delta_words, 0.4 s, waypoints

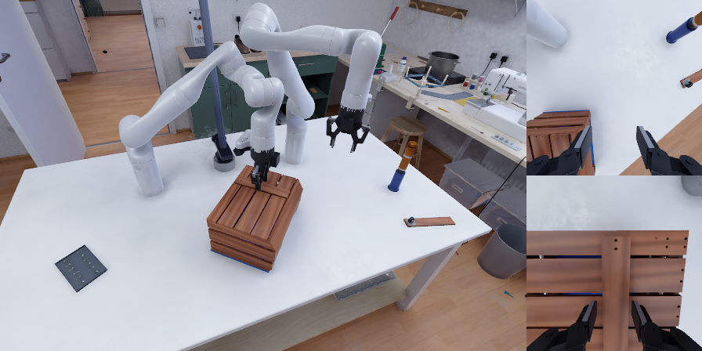R 10 610 700, 0 100 0, 37 0 93, 47. L 284 512 782, 0 100 0, 91 0 -42, 59. Camera 807, 2 64 77, 100 -3 0

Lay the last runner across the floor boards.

R left 120 up 50 near 52 tipaway 0 L right 124 down 64 near 32 cw 21 close 5
